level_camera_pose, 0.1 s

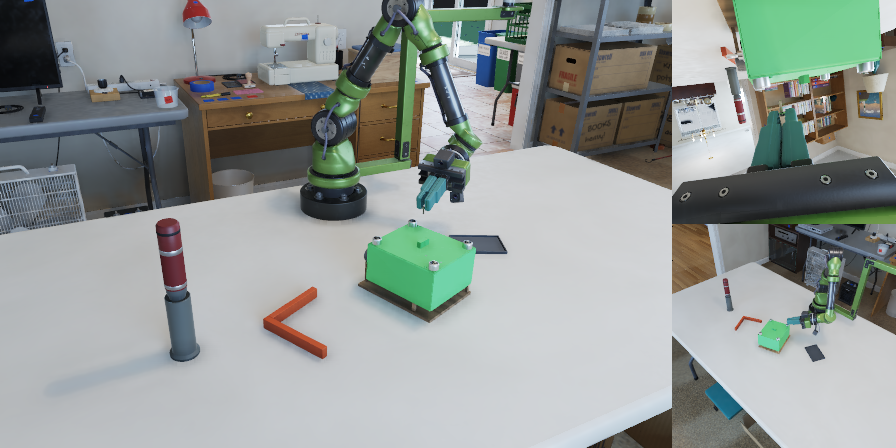R 177 428 977, -49 29 -82, 86 2 -51, 6. Camera 581, 0 44 90, 100 -1 0
R544607494451529418586502449006

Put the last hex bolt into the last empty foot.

R540609495449519416586502449000
